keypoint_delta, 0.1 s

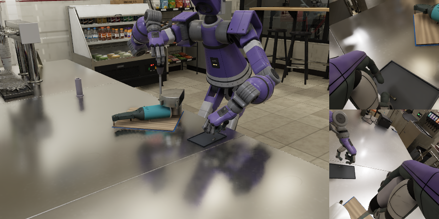R -27 274 1383, 3 100 -3, 8 -4 -100, 29, tips 15 22 124, 24 65 125, 7 66 126, -10 43 55. L 194 531 1155, -5 95 31, 96 -4 28, 11, tips 17 -29 106, 18 -65 108, 7 -44 74, -10 -40 66. Base. Camera 572, -1 34 94, 100 2 0

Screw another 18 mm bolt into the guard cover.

R500506500500500486498501515t503531490i498486495m499486494r500500500 L500507500505500501496500499t500500500i500500499m500500499r500500499
